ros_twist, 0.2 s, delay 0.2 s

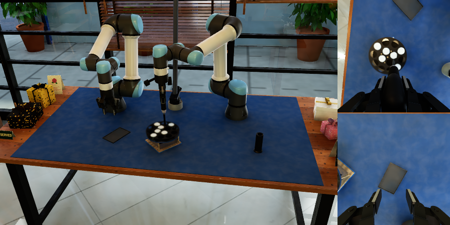R 434 -305 950, 1 0 -100, 0 -100 0, 52. L 404 8 1039, -2 0 -100, -97 -26 2, 34. Camera 2000 385 1867, -85 -19 -49, -19 98 -4

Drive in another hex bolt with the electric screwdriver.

right_twist: {linear: {x: 0.000, y: 0.000, z: 0.000}, angular: {x: 0.00, y: 0.00, z: 0.00}}
right_gripper: {position: 0.052}
left_twist: {linear: {x: 0.001, y: -0.001, z: -0.002}, angular: {x: 0.00, y: 0.00, z: 0.00}}
left_gripper: {position: 0.025}
